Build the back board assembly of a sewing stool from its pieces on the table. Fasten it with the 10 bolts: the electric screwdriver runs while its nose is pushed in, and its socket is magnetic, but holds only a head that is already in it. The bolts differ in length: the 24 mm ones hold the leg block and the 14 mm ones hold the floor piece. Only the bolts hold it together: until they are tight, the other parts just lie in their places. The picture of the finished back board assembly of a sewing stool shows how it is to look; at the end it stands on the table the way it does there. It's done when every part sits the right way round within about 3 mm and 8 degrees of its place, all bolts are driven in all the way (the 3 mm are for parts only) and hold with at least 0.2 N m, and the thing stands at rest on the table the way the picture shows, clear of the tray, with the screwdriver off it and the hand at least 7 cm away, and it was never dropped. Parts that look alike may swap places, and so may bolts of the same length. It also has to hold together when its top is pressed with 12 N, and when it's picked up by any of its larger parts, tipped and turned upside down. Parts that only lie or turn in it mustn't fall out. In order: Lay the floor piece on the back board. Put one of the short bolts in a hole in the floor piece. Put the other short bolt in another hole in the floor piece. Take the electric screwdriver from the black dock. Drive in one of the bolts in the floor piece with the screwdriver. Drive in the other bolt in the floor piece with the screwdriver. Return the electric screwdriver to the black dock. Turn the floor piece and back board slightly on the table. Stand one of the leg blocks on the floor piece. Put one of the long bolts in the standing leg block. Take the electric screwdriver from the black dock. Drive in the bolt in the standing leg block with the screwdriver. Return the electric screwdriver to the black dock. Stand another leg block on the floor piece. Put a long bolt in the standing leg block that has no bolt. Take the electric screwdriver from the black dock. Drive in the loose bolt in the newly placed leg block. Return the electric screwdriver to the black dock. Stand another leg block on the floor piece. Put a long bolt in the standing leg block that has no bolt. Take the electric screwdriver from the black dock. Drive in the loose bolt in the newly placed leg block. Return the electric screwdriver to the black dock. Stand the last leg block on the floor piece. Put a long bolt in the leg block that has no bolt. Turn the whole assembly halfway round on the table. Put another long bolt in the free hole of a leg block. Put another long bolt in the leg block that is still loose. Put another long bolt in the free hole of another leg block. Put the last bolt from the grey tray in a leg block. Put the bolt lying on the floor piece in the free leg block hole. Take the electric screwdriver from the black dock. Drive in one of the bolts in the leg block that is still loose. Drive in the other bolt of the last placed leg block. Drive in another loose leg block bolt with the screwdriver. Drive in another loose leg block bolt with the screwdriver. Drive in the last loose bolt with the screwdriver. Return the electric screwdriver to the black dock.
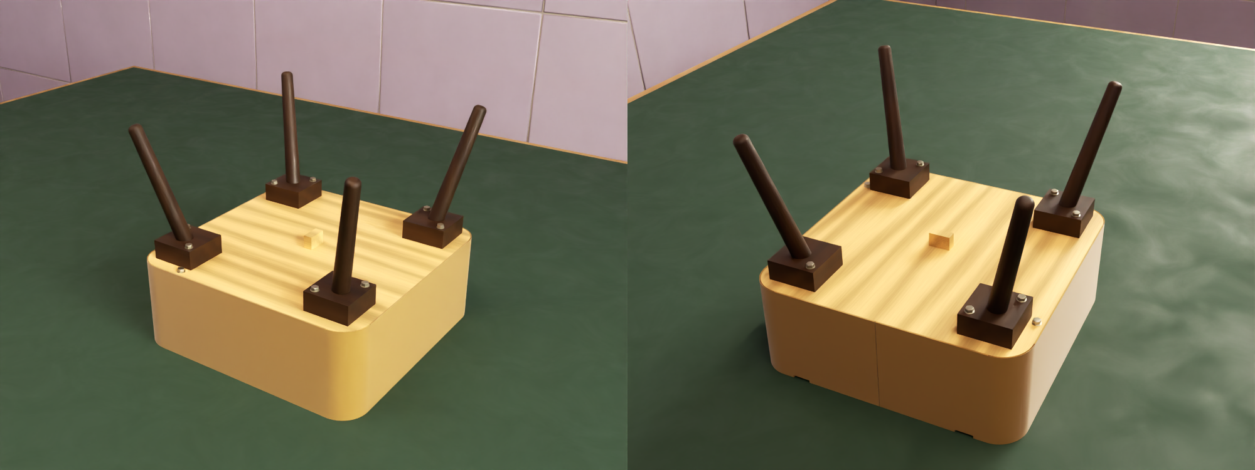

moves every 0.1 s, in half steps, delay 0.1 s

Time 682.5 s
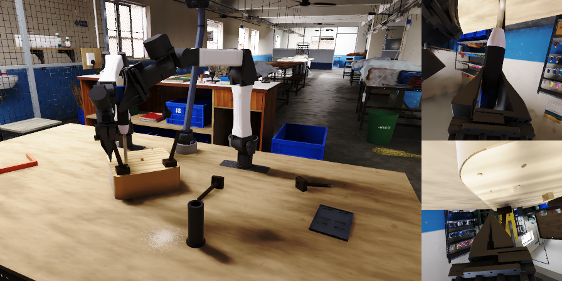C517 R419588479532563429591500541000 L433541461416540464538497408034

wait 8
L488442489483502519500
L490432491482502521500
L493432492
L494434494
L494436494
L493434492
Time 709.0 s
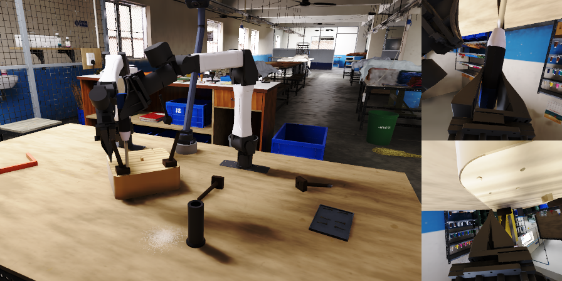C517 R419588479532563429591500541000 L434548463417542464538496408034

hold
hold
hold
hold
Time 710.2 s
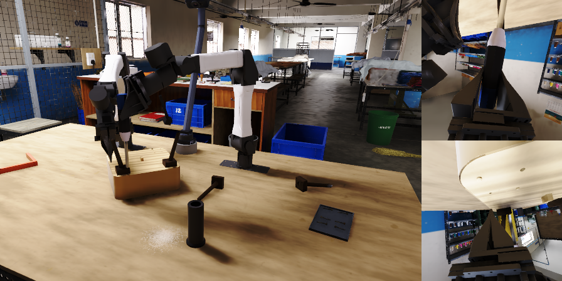C517 R419588479532563429591500541000 L434549463417542464538496408034

hold
hold
hold
hold
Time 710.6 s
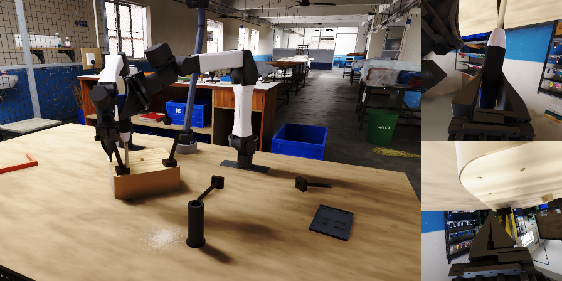C517 R419588479532563429591500541000 L434549463417542464538496408034

hold
L591694559
hold
L592694557
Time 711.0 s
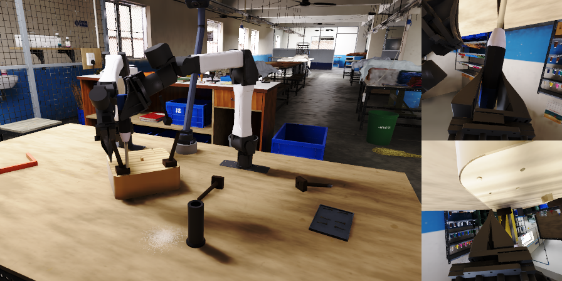C517 R419588479532563429591500541000 L434549463417542464538496408034

hold
hold
hold
hold
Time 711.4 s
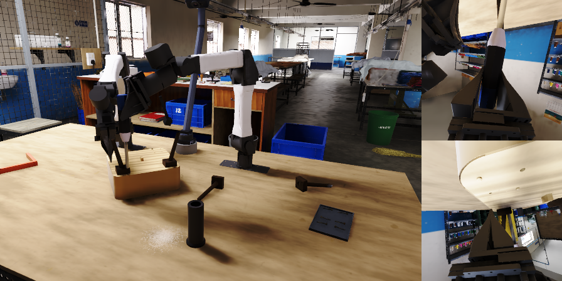C517 R419588479532563429591500541000 L434549463417542464538496408034

hold
L591694559
hold
L590694562
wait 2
L591696559
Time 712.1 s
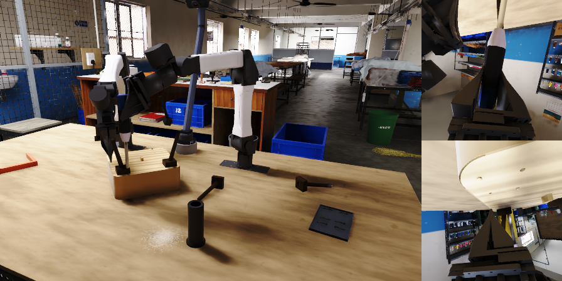C517 R419588479532563429591500541000 L434549463417542464539496408034

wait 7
L585686555546500433500
L574666548543500440500
L563648541536500447500
L553628536533500454500
L542608530526500461500
L536588523523500469500
L527568516519500474500
L515548514513502483500
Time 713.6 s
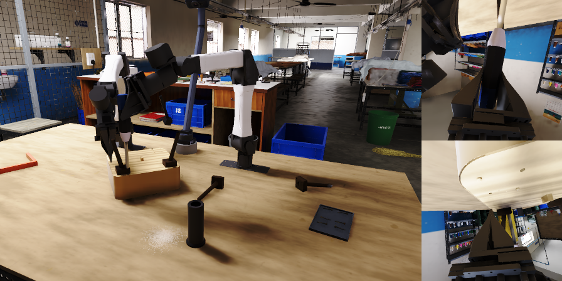C517 R419588479532563429591500541000 L434548463416541463539496408034

L507528508507502489500
L499506504503502497500
L495484498497502503500
L486462496491502512500
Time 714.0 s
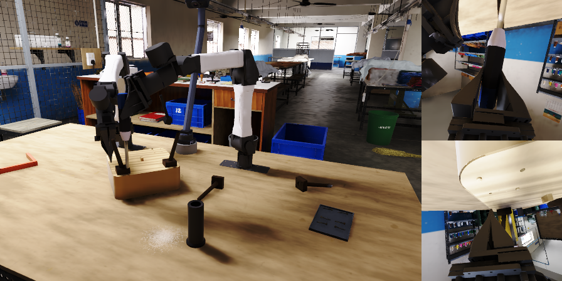C517 R419588479532563429591500541000 L433547463416540463538496408034

L485452493488502515500
L487452492
hold
L483452495
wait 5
R503510501 L485450493
R503514503 L484444491487502517500
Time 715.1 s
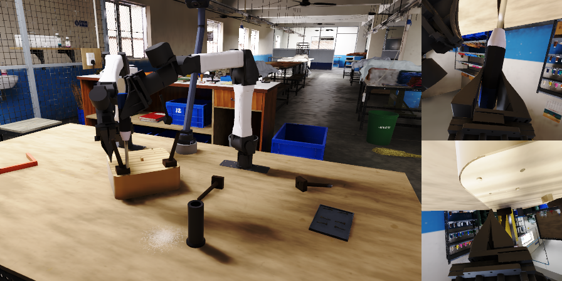C517 R419588479532563429591500541000 L433546463416540463538496408034

R502520506504500501500 L482442491
R502530512509500501500
R501542521513500502500
R499556534520500503500
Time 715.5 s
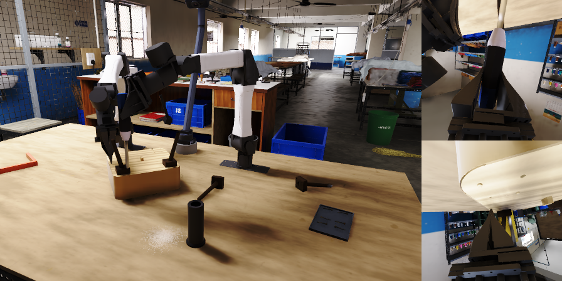C517 R419590480532564430591500541000 L433546463416540463538496408034

R496570548529502505500 L482440491
R492584562536502506500 L481436490486502520500
R491590569541502507500 L481430490
R491592569 L480424492484504521500
L481414490
L482406491483504523500
L483396493481502526500
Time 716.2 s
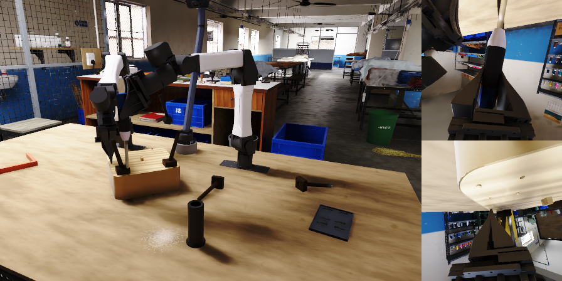C517 R420590480532564430591500541000 L433546463416540464538496408034

L483388495
L487380492
L487380494
L489396498
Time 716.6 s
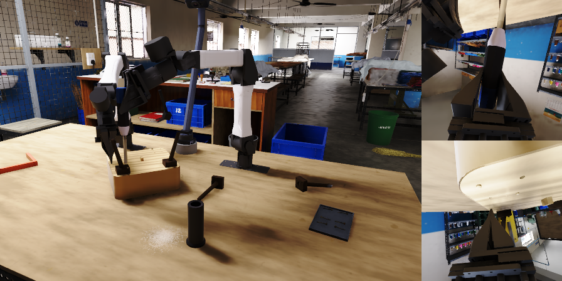C517 R420590480532564430591500541000 L433540463415538463538496408034

L492410496
L492420496
L489424498
hold
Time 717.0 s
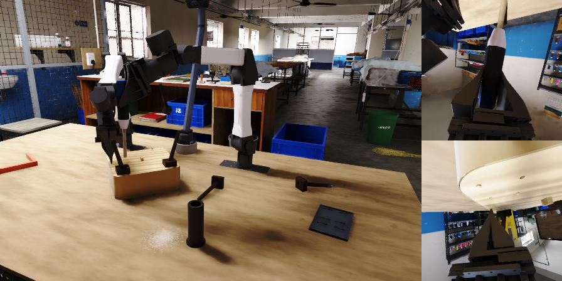C517 R420590480532564430591500541000 L433537463415538463538496408034

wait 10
R489590570 L487430492
R490568556534502505500 L495430479486498520500
R491540539522502503500 L501432461486490520500
R492510526511500502500 L515432435488482519500
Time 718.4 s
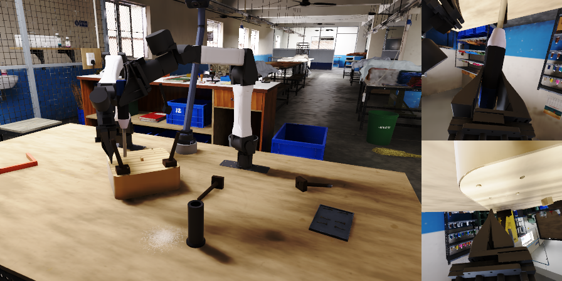C517 R419590480532564430591500541000 L433537462415537462539496408034

R497482516503498501500 L528432412487474517500
R497470516500498500500 L541428394485470518500
R495464515497500499500 L552428388485466518500
R495464510 L559426390485466518500
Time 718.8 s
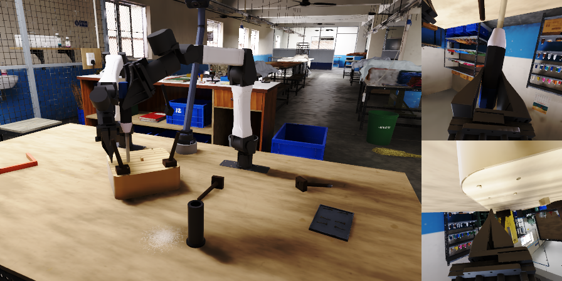C517 R419589481532565431591500541000 L439537450422539452551496414034

R495468504 L564424393485464518500
R496476501 L570424397484466516500
L575428399484466516500
L579430406482466515500
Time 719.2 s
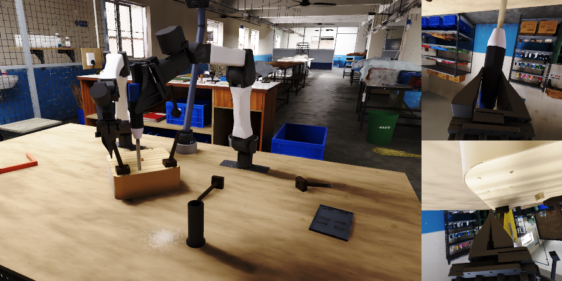C517 R418586483531564430591500541000 L452536432434539436568496427034

L581432412482466515500
L584432413481466513500
L588430412481466513500
L591430415481466513500
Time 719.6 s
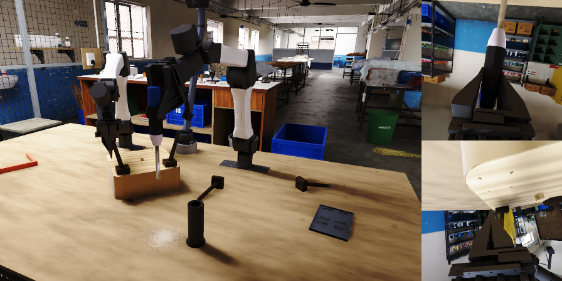C517 R418586483531564430591500541000 L470536416450540423583496445034

L595432420481466513500
L585438429479470512500
L572446439478476510500
L549440457474484511500
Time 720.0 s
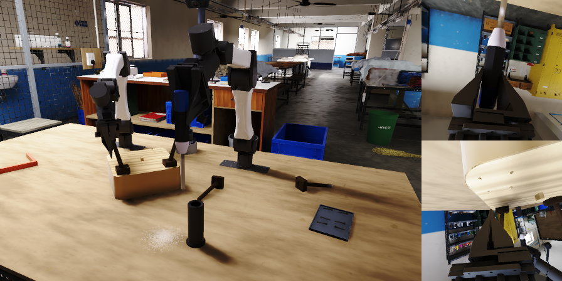C517 R418586483531564430591500541000 L485537405465541416592497460034

L527432474472490512500
L514436485472494512500
L508440493
hold
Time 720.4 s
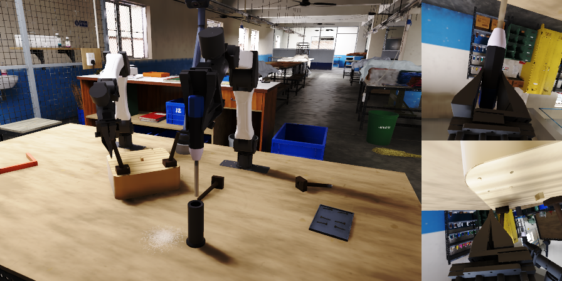C517 R418586483531564430591500541000 L492540401470540413594497466034

hold
hold
L504406492
hold
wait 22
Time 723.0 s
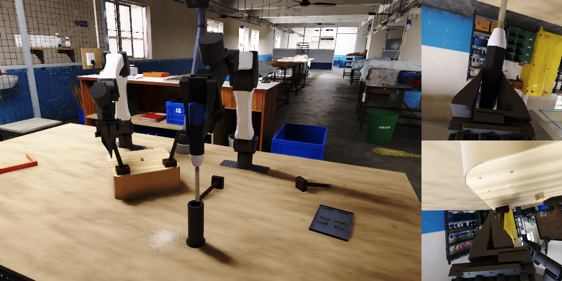C517 R418586483531564430591500541000 L492542401470542414594497466034

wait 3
L498408494470500513500
L492412494470502513500
L490416497471502514500
L491418499
L491424499
L490432497472502512500
